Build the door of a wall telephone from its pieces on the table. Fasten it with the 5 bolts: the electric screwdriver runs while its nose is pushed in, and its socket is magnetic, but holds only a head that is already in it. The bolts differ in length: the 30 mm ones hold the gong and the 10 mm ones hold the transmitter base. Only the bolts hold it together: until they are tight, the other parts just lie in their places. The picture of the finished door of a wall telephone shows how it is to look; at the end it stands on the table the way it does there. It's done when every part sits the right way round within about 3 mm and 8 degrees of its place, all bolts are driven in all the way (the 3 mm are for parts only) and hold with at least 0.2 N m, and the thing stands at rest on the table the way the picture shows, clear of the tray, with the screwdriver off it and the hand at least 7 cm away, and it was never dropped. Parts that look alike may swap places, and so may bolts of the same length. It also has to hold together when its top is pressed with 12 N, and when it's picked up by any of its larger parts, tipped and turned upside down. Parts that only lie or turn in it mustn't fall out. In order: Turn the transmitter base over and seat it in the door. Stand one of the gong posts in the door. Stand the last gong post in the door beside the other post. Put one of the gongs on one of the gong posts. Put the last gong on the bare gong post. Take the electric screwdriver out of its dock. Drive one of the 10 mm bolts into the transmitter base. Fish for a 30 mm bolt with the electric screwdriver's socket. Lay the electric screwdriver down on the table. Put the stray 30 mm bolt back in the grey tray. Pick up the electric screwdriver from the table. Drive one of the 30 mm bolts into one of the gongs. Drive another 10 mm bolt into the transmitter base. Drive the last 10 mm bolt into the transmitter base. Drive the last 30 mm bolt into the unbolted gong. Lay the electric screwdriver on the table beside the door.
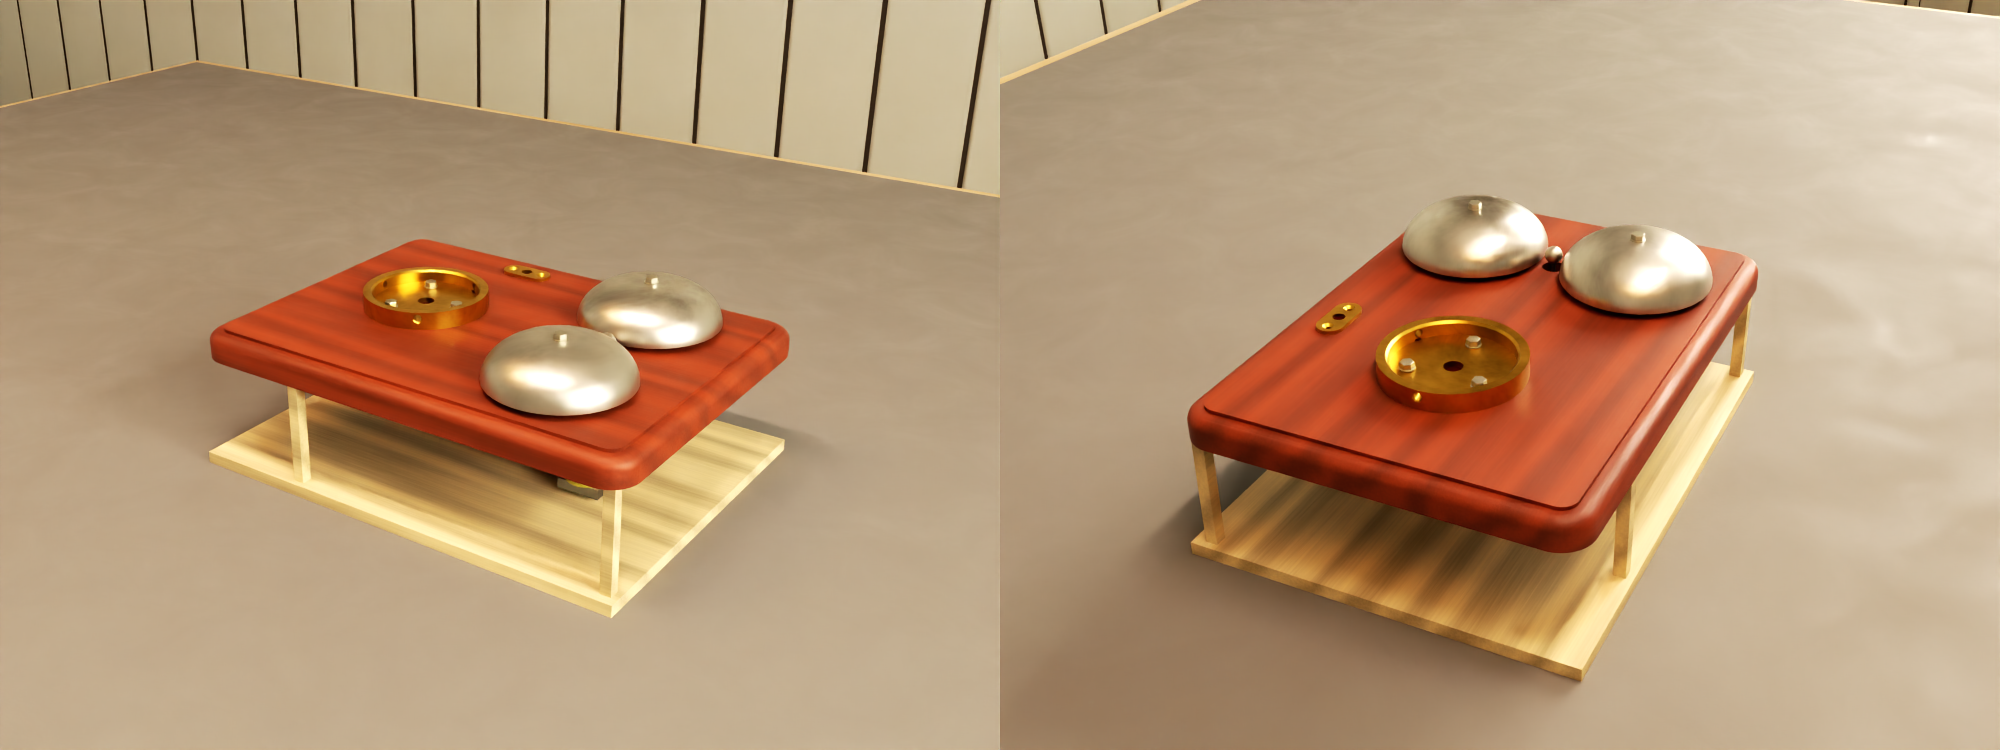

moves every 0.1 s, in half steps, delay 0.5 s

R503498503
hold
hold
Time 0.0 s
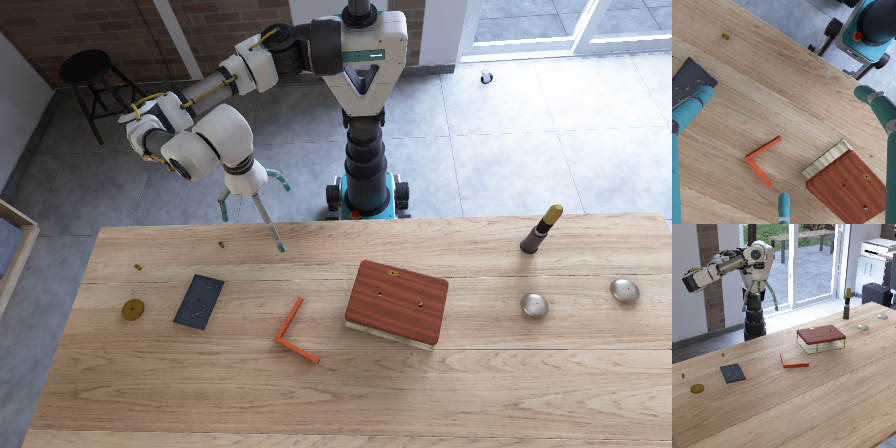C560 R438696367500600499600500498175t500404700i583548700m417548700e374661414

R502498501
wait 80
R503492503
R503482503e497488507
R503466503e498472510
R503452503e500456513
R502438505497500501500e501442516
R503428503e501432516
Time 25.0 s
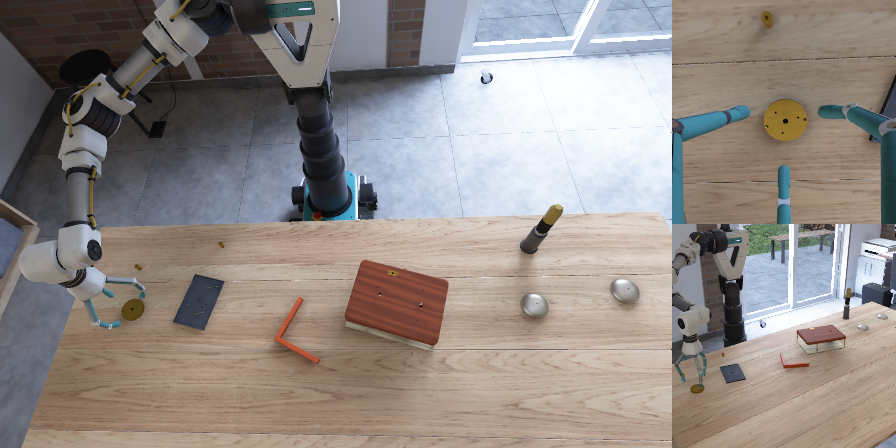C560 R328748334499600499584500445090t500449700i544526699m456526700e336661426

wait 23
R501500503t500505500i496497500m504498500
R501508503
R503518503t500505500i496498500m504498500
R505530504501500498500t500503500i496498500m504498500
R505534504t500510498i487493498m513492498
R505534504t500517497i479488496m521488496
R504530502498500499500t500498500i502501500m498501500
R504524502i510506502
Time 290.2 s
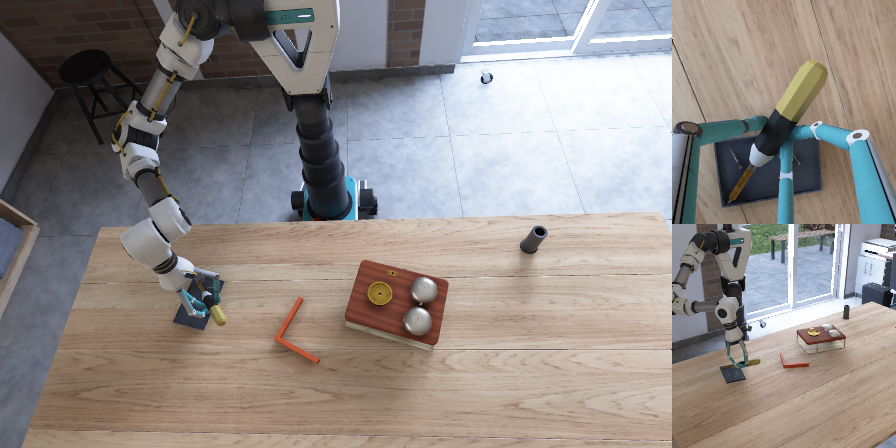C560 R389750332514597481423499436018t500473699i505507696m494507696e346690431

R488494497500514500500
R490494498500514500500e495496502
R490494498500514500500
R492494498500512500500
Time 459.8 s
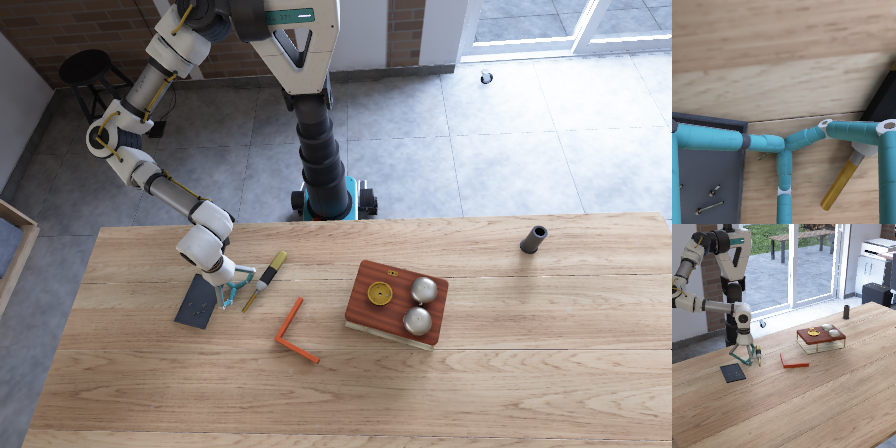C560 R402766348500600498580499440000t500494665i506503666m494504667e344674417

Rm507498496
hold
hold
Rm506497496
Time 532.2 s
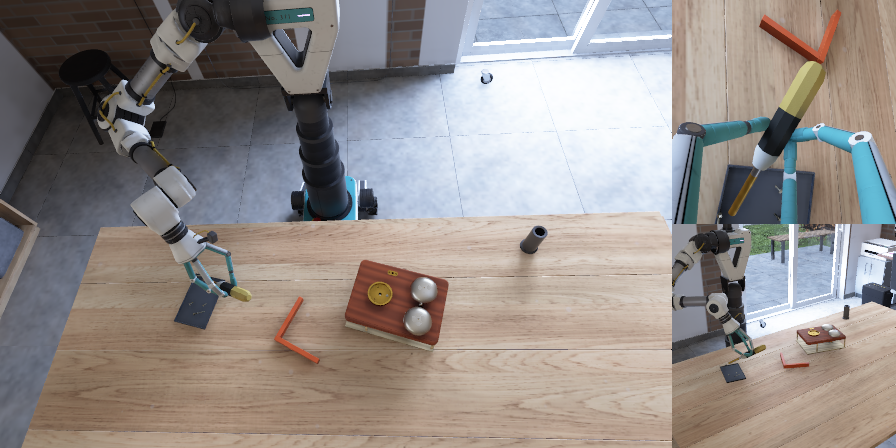C560 R403743340535585462446485417019t500476699i504511695m496511695e334684448

Rt501533488
Rt501533488i483475488
Rt501533488
Rt501533488
Rt501533488
Rt501533488
Rt501533488
Rt501533488
Rt501533488
Rt501533488
Rt501533488
Rt501533488
Rt501533488
Rt501533488
Rt501533488
Rt501533488
Rt501533488
R503498503504500500500t501533488
R502498505509496500500t501533488
R503502508516492499500t501533488
R502506510525488498500t501533488
R503510512533484495500t501533488
R505510513537482495500t501533488
R507512514540482494500t501533488
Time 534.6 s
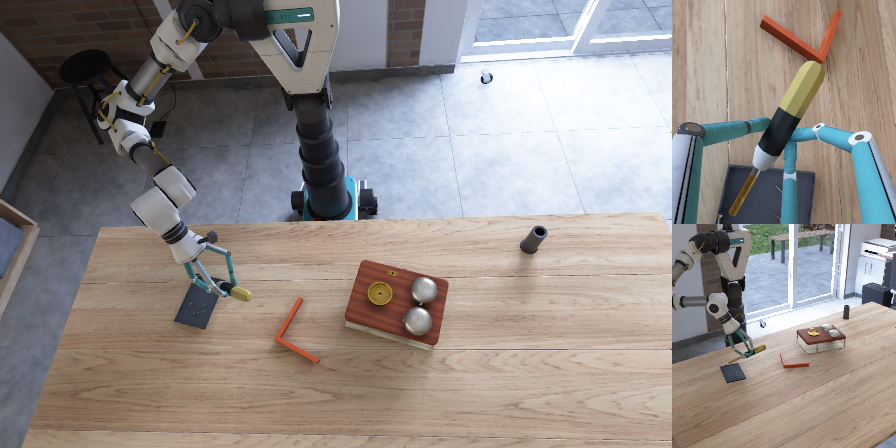C560 R404743340535586462446486417018t500476699i504511695m496511695e334684448

R507512514540482494500t501533488m517482490
R505512513535484496500t501533488
R501510512526486496500t501533488i483474487
R500510509517490497500t501533488
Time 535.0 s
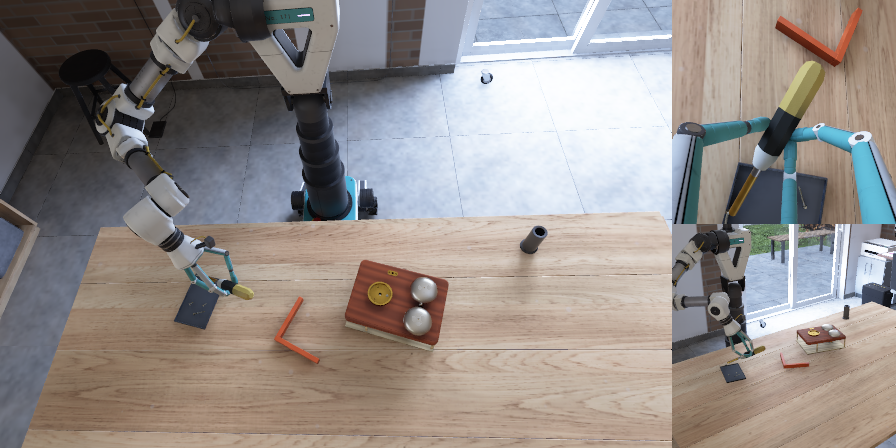C560 R404745343539589477452499413018t500476699i504511695m496511695e335683443

R498510508t501533488
R498508505504498500500t501533488
R498504504t501533488
Rt501533488
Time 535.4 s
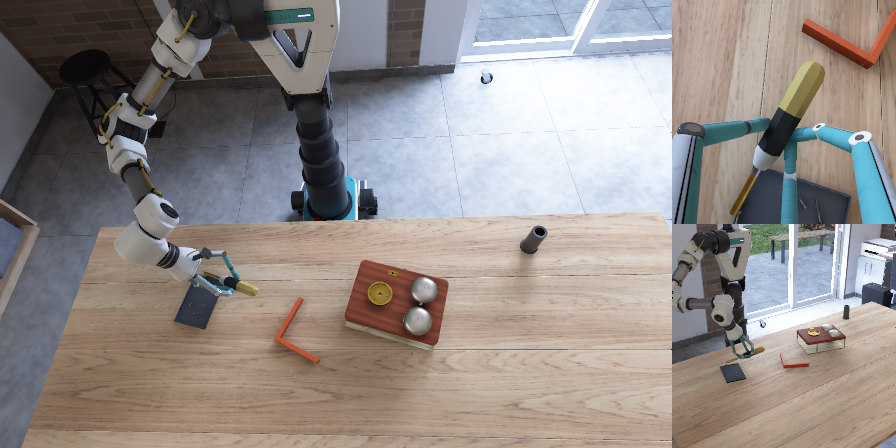C560 R405748346543590500460519410019t500476698i504511695m496511695e340683433

Rt501533488
Rt501533488
Rt501533488
Rt501533488
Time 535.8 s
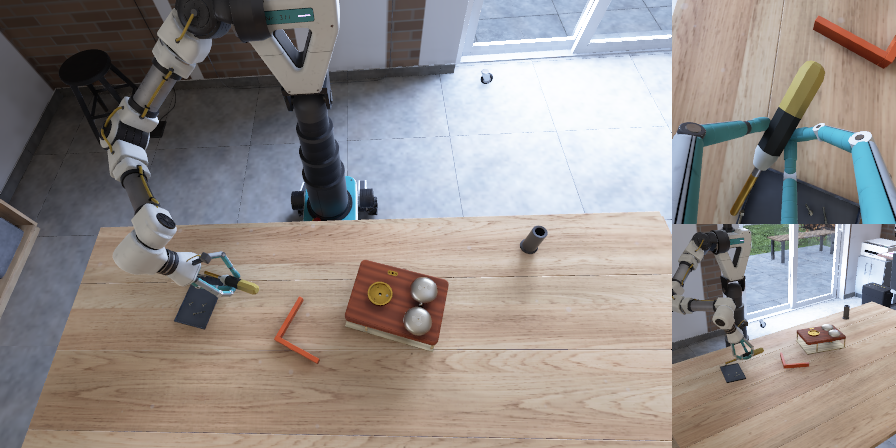C560 R404750348544590507464524410019t500476699i504511695m496511695e342684429

Rt501533488
Rt501533488
R501496503t501533488
Rt501533488
Rt501533488
Rt501533488
Rt501533488
R500496500500502500500t501533488
Rt501533488
R499496497t501533488
R500496496500502500500t501533488
Rt501533488
R502496496t501533488
R501494498t501533488
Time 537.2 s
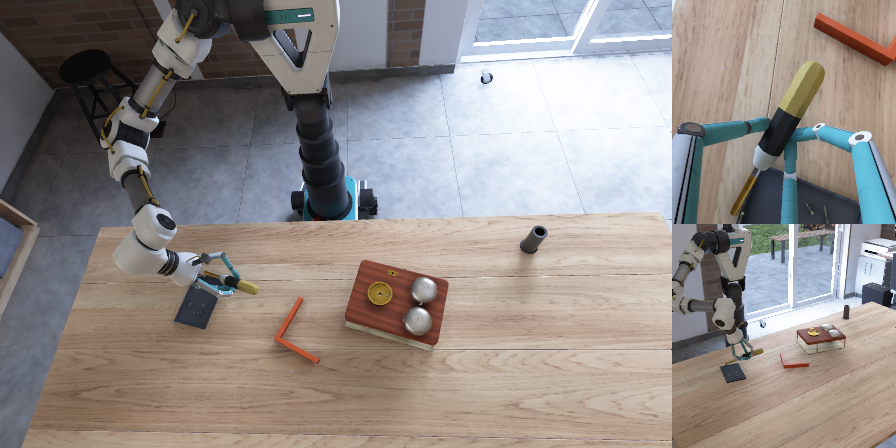C560 R404751348543590507463525410019t500476699i504511695m496511695e342684429

R501494498t501533488
R501494498t501533488
R502496496503500499500t501533488
R504496495511496496500t501533488
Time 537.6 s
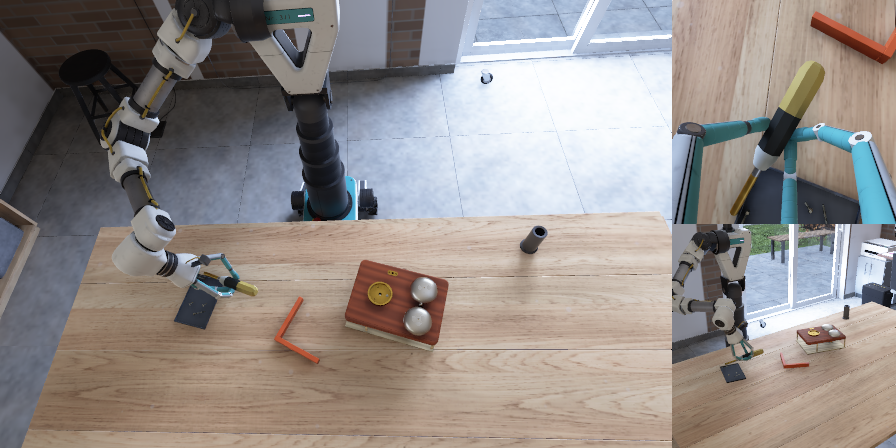C560 R404751347544590507463525411019t500476699i504511695m496511695e343684429

R509498491519494493500t501533488
R510498487525492489500t501533488
R510500483530490487500t501533488
R507502484531490486500t501533488
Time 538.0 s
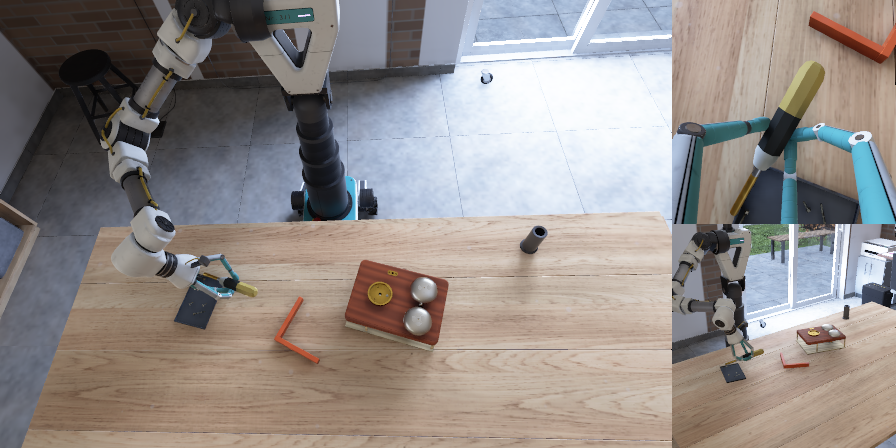C560 R403750346544590507462525411019t500476699i504511695m496511695e343684429

R506504483531490486500t501533488
R504506486530490487500t501533488
R502506490527492488500t501533488
R501506494522492490500t501533488m518482489
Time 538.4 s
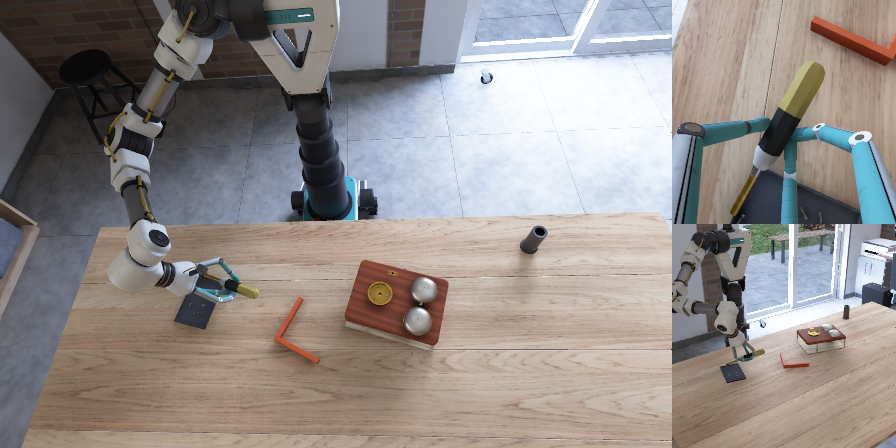C560 R405751345547587517466535413019t500476699i504511695m496511695e347684423

R501504498517494492500t501533488
R502500501511496496500t501533488
Rt501533488
Rt501533488
